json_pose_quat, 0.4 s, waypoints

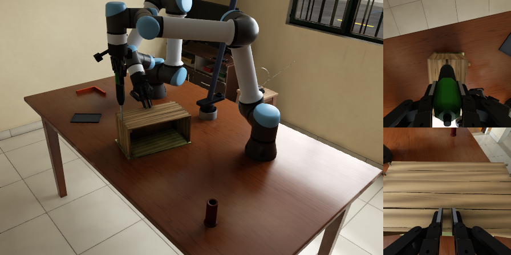R 390 -34 943, 14 70 -70, 98 -19 0, 14. L 553 7 1119, 1 0 -100, -20 -98 0, 33. Camera 1223 1163 1638, -60 -63 -49, -74 67 4
{"right": {"position": [0.390, -0.034, 0.943], "rotation": [0.244, -0.713, -0.586, -0.298], "gripper": 0.014}, "left": {"position": [0.553, 0.007, 1.119], "rotation": [0.000, 0.995, -0.099, 0.003], "gripper": 0.033}}

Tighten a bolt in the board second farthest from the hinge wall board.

{"right": {"position": [0.389, -0.034, 0.941], "rotation": [0.243, -0.714, -0.586, -0.296]}, "left": {"position": [0.556, 0.020, 1.142], "rotation": [0.002, 0.995, -0.100, 0.004], "gripper": 0.023}}
